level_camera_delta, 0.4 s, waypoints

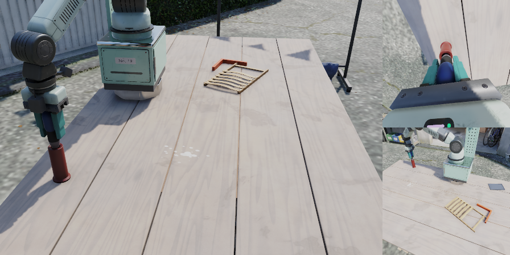R -358 486 860, 1 100 3, 97 0 -23, 34. Camera 634, 0 48 88, 100 0 0

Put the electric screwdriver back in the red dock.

R500505501500500500466
